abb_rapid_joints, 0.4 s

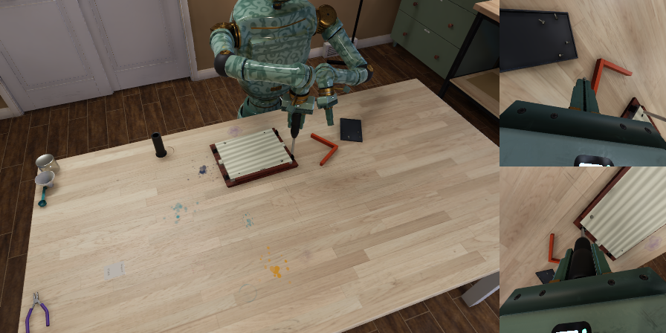R joints 114 18 -91 67 -122 118 40, 618 -113 206, 0 0 -100, -51 -86 0, 33. L joints 61 29 -61 124 72 -129 -26, 517 112 68, 55 0 -83, 53 -77 35, 2. Torso joints 212. Base. Camera 1466 -570 1030, -64 20 -74, 32 95 -1
T_ROB_R: MoveAbsJ [114.0,18.0,-90.8,66.7,-121.9,117.9,39.9], vmax, fine, tool0;
T_ROB_R: g_MoveTo 32.9;
T_ROB_L: MoveAbsJ [60.5,29.4,-60.7,124.2,72.4,-129.2,-25.8], vmax, fine, tool0;
T_ROB_L: g_MoveTo 1.8;
Set_torso [212.2];
Set_base [0.0,0.0,0.0];

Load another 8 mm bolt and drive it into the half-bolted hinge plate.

T_ROB_R: MoveAbsJ [114.1,18.0,-90.8,66.7,-121.9,118.0,39.9], vmax, fine, tool0;
T_ROB_R: g_MoveTo 0.0;
T_ROB_L: MoveAbsJ [62.4,30.7,-72.3,128.5,43.5,-108.9,-50.3], vmax, fine, tool0;
T_ROB_L: g_MoveTo 0.0;
Set_base [-0.1,0.0,0.0];
